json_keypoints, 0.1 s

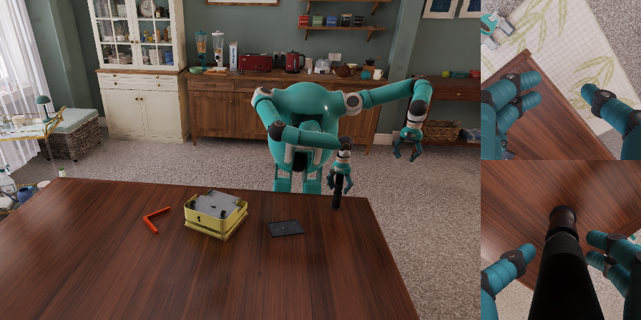R 384 152 114, -1 4 -100, -68 -74 -2, 50, tips 0 -34 145, 12 33 147, -12 33 147. L 331 439 272, 1 0 -100, 64 77 1, 39, tips 0 29 145, 12 -28 147, -12 -28 146. Base. Camera 1709 -202 922, -89 -8 -46, -9 100 1
{"right": {"points": [384.7, 147.4, 234.0, 407.6, 177.8, 114.9, 360.3, 126.2, 113.2], "thumb": [0.0, -34.2, 145.4], "index": [11.5, 32.9, 146.8], "middle": [-11.5, 32.9, 146.6]}, "left": {"points": [329.4, 439.4, 391.6, 349.5, 462.1, 271.7, 311.5, 416.4, 271.4], "thumb": [0.0, 28.9, 145.3], "index": [11.5, -27.6, 146.6], "middle": [-11.5, -27.5, 146.3]}, "base": [0.0, 0.0, 0.000]}

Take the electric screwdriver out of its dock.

{"right": {"points": [385.2, 146.5, 231.0, 408.0, 176.8, 111.9, 360.8, 125.3, 110.2], "thumb": [0.0, -34.0, 145.9], "index": [11.5, 33.3, 146.9], "middle": [-11.5, 33.1, 146.9]}, "left": {"points": [329.4, 439.4, 391.6, 349.6, 462.1, 271.7, 311.5, 416.4, 271.4], "thumb": [0.0, 29.0, 145.3], "index": [11.5, -27.7, 146.5], "middle": [-11.5, -27.7, 146.2]}, "base": [0.0, -0.1, 0.000]}
